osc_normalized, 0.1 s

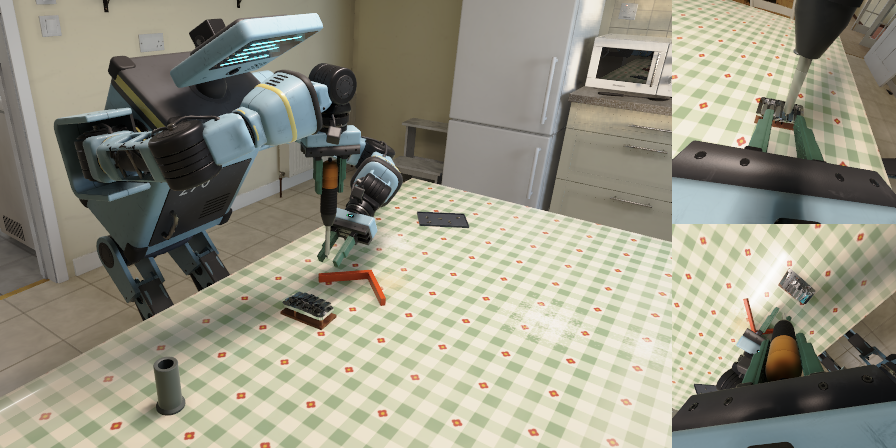R 494 -20 1038, -1 1 -100, -60 -80 0, 34. L 492 -8 868, 6 -88 -47, -100 -7 0, 29. Base. Camera 1109 -866 1429, -52 74 -41, 81 59 3

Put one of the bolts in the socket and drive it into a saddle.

[0.000, 0.000, 0.000, 0.000, 0.000, 0.000, 1.00, 0.006, 0.002, 0.000, 0.000, 0.000, 0.000, -0.26, 0.000, 0.000, 0.000]
